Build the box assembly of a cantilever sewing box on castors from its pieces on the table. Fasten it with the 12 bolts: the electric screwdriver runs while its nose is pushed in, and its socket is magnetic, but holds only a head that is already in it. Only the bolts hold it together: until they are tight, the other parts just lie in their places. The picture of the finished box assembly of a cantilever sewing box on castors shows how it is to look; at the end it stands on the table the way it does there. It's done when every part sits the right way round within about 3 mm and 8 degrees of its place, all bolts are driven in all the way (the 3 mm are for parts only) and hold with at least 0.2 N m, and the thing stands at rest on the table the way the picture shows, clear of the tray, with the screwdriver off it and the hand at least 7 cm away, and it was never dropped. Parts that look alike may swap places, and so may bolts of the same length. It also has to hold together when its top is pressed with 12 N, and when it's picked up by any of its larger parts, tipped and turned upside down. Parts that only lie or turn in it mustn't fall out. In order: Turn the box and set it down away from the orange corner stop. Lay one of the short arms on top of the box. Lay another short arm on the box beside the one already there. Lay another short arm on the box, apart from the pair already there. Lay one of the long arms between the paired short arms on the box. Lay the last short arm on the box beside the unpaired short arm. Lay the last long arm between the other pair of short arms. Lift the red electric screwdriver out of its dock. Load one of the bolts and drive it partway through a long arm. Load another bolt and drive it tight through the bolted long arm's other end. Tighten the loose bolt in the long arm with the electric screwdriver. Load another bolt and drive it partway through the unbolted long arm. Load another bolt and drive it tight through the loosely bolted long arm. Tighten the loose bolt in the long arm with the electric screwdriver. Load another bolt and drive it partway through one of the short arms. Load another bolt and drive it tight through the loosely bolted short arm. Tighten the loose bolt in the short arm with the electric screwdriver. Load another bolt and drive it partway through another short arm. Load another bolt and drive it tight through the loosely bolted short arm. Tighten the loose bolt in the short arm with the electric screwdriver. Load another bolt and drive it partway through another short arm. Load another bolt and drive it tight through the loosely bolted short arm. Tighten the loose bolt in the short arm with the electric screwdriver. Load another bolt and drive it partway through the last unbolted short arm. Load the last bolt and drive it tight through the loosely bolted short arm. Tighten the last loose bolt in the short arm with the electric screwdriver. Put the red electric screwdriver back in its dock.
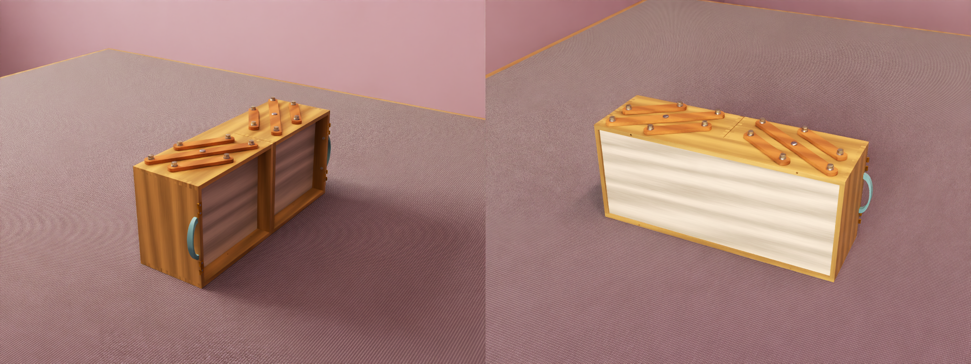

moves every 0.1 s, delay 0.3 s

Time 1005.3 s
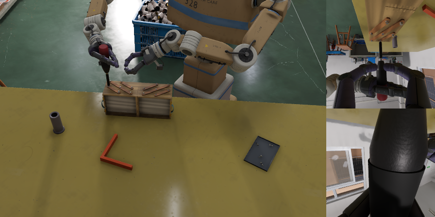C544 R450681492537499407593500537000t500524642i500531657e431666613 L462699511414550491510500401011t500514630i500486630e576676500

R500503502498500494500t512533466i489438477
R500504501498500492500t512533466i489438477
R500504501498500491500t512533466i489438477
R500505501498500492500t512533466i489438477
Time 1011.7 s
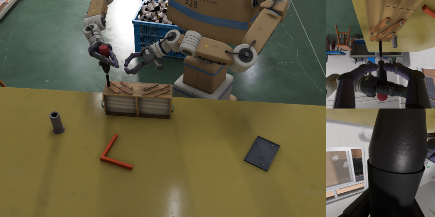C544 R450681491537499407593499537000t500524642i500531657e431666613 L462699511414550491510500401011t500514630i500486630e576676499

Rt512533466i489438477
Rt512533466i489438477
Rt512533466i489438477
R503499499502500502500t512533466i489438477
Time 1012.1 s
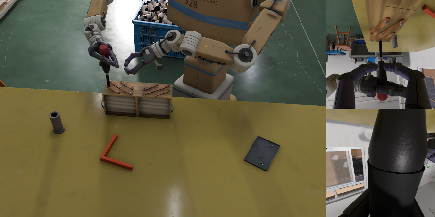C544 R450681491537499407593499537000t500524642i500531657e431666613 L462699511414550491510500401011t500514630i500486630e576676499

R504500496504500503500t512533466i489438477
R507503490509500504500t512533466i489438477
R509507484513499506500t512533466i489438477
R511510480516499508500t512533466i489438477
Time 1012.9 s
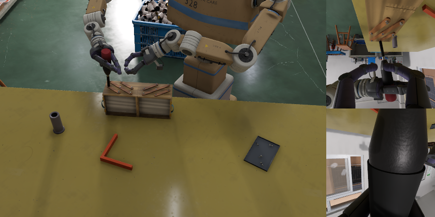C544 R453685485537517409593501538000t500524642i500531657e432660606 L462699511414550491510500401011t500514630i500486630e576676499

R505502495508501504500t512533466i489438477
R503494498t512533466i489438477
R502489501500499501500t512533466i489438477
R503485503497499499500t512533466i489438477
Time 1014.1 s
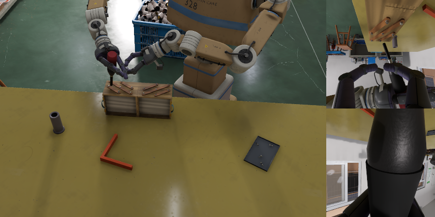C544 R459683480538524411592501540000t500524642i500531657e433656599 L462699511414550491510500400011t500514630i500486630e576677499

R506493504493499496500t512533466i489438477
R505497502496500498500t512533466i489438477
R503500501498500499500t512533466i489438477
Rt512533466i489438477
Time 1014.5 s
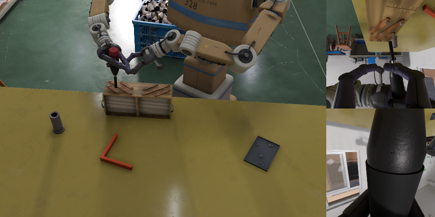C544 R462678482542505409591500542000t500524642i500531657e433663603 L462699511414550491510500401011t500514630i500486630e576677499

Rt512533466i489438477
Rt512533466i489438477
Rt512533466i489438477
Rt512533466i489438477
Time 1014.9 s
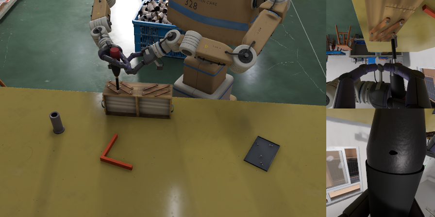C544 R462678483542499409591500542000t500524642i500531657e434666603 L462699511414550491510500401011t500514630i500486630e576677499

Rt512533466i489438477
Rt512533466i489438477
Rt512533466i489438477
Rt512533466i489438477
Rt512533466i489438477
Rt512533466i489438477
Rt512533466i489438477
Rt512533466i489438477
Rt512533466i489438477
Rt512533466i489438477
Rt512533466i489438477
Rt512533466i489438477
Rt512533466i489438477
Rt512533466i489438477
Rt512533466i489438477
Rt512533466i489438477
Rt512533466i489438477
Rt512533466i489438477
Rt512533466i489438477
Rt512533466i489438477
Rt512533466i489438477
Rt512533466i489438477
Rt512533466i489438477
Rt512533466i489438477
Rt512533466i489438477
Rt512533466i489438477
Rt512533466i489438477
Rt512533466i489438477
Rt512533466i489438477
Rt512533466i489438477
Rt512533466i489438477
Rt512533466i489438477
Rt512533466i489438477
Rt512533466i489438477
Rt512533466i489438477
Rt512533466i489438477
Rt512533466i489438477
Rt512533466i489438477
Rt512533466i489438477
Rt512533466i489438477
Rt512533466i489438477
Rt512533466i489438477
Rt512533466i489438477
Rt512533466i489438477
Rt512533466i489438477
Rt512533466i489438477
Rt512533466i489438477
Rt512533466i489438477
Rt512533466i489438477
Rt512533466i489438477
Rt512533466i489438477
Rt512533466i489438477
Rt512533466i489438477
Rt512533466i489438477
Rt512533466i489438477
Rt512533466i489438477
Rt512533466i489438477
Rt512533466i489438477
Rt512533466i489438477
Rt512533466i489438477
Rt512533466i489438477
Rt512533466i489438477
Rt512533466i489438477
Rt512533466i489438477
Rt512533466i489438477
Rt512533466i489438477
Rt512533466i489438477
Rt512533466i489438477
Rt512533466i489438477
Rt512533466i489438477
Rt512533466i489438477
Rt512533466i489438477
Rt512533466i489438477
R502499500t512533466i489438477
R503501500t512533466i489438477
R503502500t512533466i489438477
R503502501t512533466i489438477
R503501501t512533466i489438477
R503501500t512533466i489438477
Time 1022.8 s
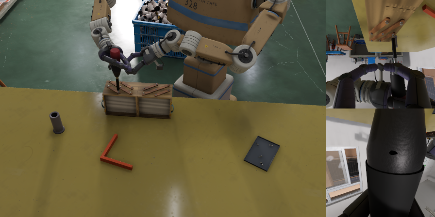C544 R463679482542499409591500542000t500524642i500531657e434666603 L462699511414550491510500401011t500514630i500486630e576677499

Rt512533466i489438477
R502499500t512533466i489438477
Rt512533466i489438477
Rt512533466i489438477
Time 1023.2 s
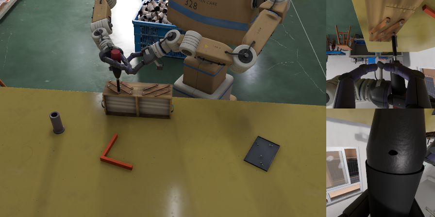C544 R463680482542499409591500542000t500524642i500531657e434667603 L462699511414550491510500401011t500514630i500486630e576677499

R501499501t512533466i489438477
Rt512533466i489438477
Rt512533466i489438477
Rt512533466i489438477
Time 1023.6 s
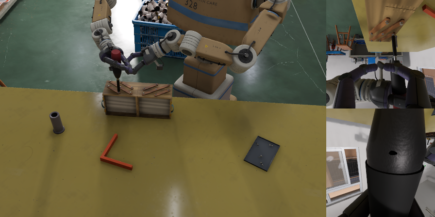C544 R463680482542500409591500542000t500524642i500531657e434667603 L462699511414550491510500401011t500514630i500486630e576677499

Rt512533466i489438477
Rt512533466i489438477
Rt512533466i489438477
Rt512533466i489438477
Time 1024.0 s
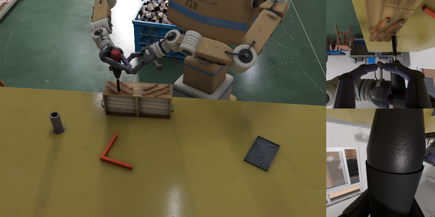C544 R463680482542500409591500542000t500524642i500531657e434667603 L462699511414550491510500401011t500514630i500486630e576677499

Rt512533466i489438477
Rt512533466i489438477
Rt512533466i489438477
Rt512533466i489438477
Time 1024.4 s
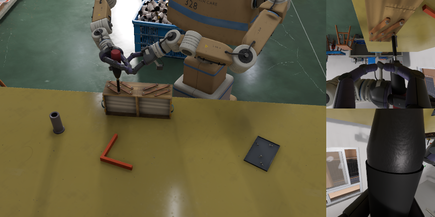C544 R463680482542500409591500542000t500524642i500531657e434666603 L462699511414550491510500401011t500514630i500486630e576677499

Rt512533466i489438477
Rt512533466i489438477
Rt512533466i489438477
Rt512533466i489438477
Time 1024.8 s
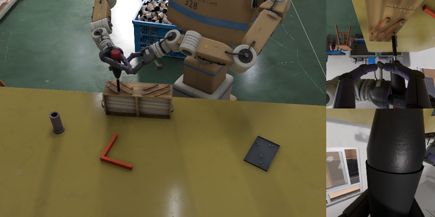C544 R463680482542500409591500542000t500524642i500531657e434666603 L462699511414550491510500401011t500514630i500486630e576677499

Rt512533466i489438477
Rt512533466i489438477
Rt512533466i489438477
Rt512533466i489438477
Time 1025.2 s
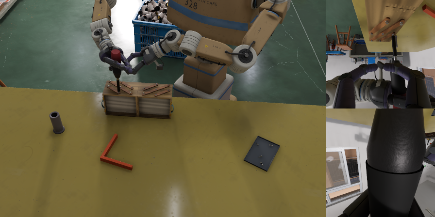C544 R463680482542500409591500542000t500524642i500531657e434666603 L462699511414550491510500401011t500514630i500486630e576677499

Rt512533466i489438477
Rt512533466i489438477
R502500501t512533466i489438477
R502501501499500500500t512533466i489438477
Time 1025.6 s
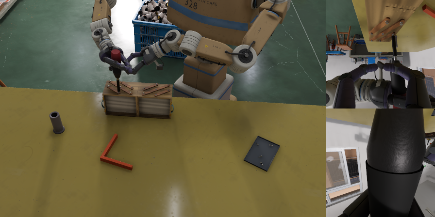C544 R463680482542500409591500542000t500524642i500531657e434666603 L462699511414550491510500401011t500514630i500486630e576677499

R502503501t512533466i489438477
R502504501499500499500t512533466i489438477
R501504500t512533466i489438477
R501504500501500497500t512533466i489438477
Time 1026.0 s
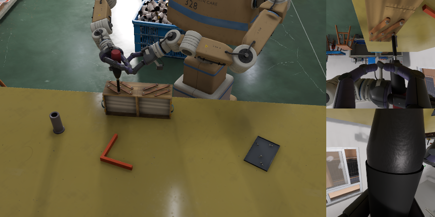C544 R463680482542500409591500542000t500524642i500531657e434667603 L462699511414550491510500401011t500514630i500486630e576677499

R501505500503500496500t512533466i489438477
R501506499504500494500t512533466i489438477
R501507499504500494500t512533466i489438477
R502507499504500494500t512533466i489438477
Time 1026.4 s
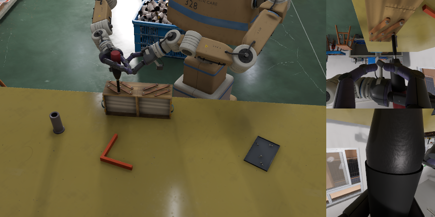C544 R463681482542500409591497542000t500524642i500531657e435667602 L462699511414550491510500401011t500514630i500486630e576677499

R502507500504500495500t512533466i489438477
R503507501502500496500t512533466i489438477
Rt512533466i489438477
R503506502500500497500t512533466i489438477
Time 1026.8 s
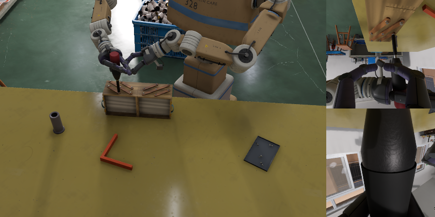C544 R462683481542503409590489541000t500524642i500531657e435667602 L462699511414550491510500401011t500514630i500486630e576677499

Rt512533466i489438477
R503506501t512533466i489438477
Rt512533466i489438477
R503506502t512533466i489438477
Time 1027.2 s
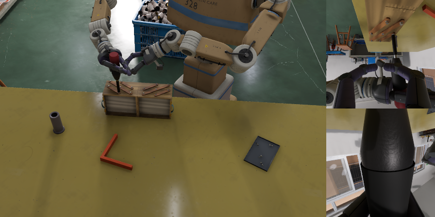C544 R462683481543504410590488542000t500524642i500531657e435666601 L462699511414550491510500401011t500514630i500486630e576677499

Rt512533466i489438477
R503506503t512533466i489438477
Rt512533466i489438477
R504506502t512533466i489438477
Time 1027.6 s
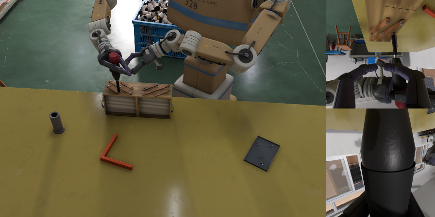C544 R462683481543505410590488542000t500524642i500531657e435666601 L462699511414550491510500401011t500514630i500486630e576677499

Rt512533466i489438477
Rt512533466i489438477
Rt512533466i489438477
Rt512533466i489438477
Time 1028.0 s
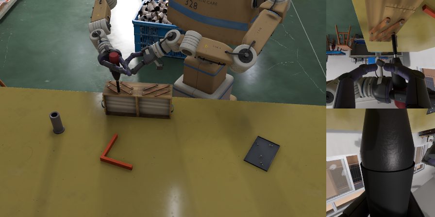C544 R462683481543504410590488542000t500524642i500531657e435667601 L462699511414550491510500401011t500514630i500486630e576677499

R503506502t512533466i489438477
Rt512533466i489438477
Rt512533466i489438477
Rt512533466i489438477
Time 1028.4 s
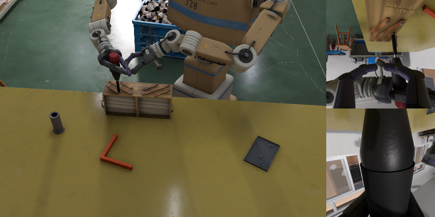C544 R462683481543505410590488542000t500524642i500531657e435666601 L462699511414550491510500401011t500514630i500486630e576677499

Rt512533466i489438477
R503505502499501498500t512533466i489438477
R504502503498501500500t512533466i489438477
R504499503497500501500t512533466i489438477
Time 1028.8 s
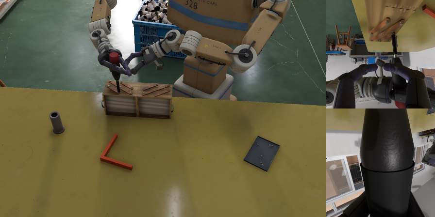C544 R462683481543505410590488542000t500524642i500531657e435666601 L462699511414550491510500401011t500514630i500486630e576677499

R504495504495500503500t512533466i489438477
R505494504494500504500t512533466i489438477
R505496503494501504500t512533466i489438477
R504497502496501503500t512533466i489438477
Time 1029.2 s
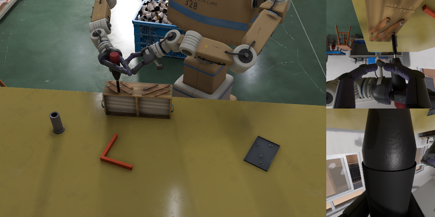C544 R462683481543504410590491542000t500524642i500531657e435666601 L462699511414550491510500401011t500514630i500486630e576677499

R503498501498500502500t512533466i489438477
Rt512533466i489438477
R502498501499500500500t512533466i489438477
Rt512533466i489438477
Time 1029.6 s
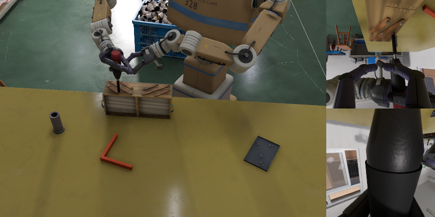C544 R463681482542501409591499542000t500524642i500531657e435667603 L462699511414550491510500401011t500514630i500486630e576677499

Rt512533466i489438477
R501499500t512533466i489438477
Rt512533466i489438477
Rt512533466i489438477
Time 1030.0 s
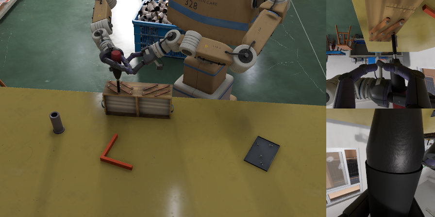C544 R463681482542500409591500542000t500524642i500531657e435667603 L462699511414550491510500401011t500514630i500486630e576677499

Rt512533466i489438477
Rt512533466i489438477
Rt512533466i489438477
Rt512533466i489438477
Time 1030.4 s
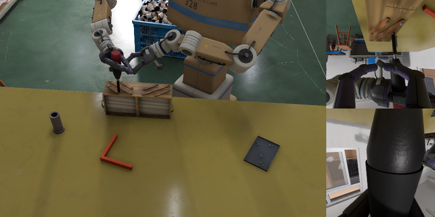C544 R463681482542500409591499542000t500524642i500531657e435667603 L462699511414550491510500401011t500514630i500486630e576677499

Rt512533466i489438477
Rt512533466i489438477
Rt512533466i489438477
Rt512533466i489438477
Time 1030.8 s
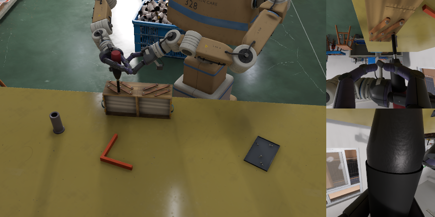C544 R463681482542501409591499542000t500524642i500531657e435667603 L462699511414550491510500401011t500514630i500486630e576677499

Rt512533466i489438477
Rt512533466i489438477
Rt512533466i489438477
Rt512533466i489438477
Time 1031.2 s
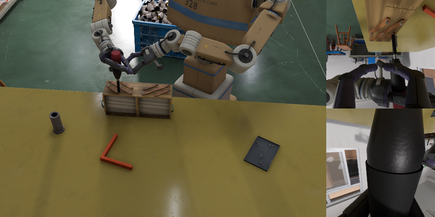C544 R463681482542501409591499542000t500524642i500531657e435667603 L462699511414550491510500401011t500514630i500486630e576677499

Rt512533466i489438477
Rt512533466i489438477
Rt512533466i489438477
Rt512533466i489438477
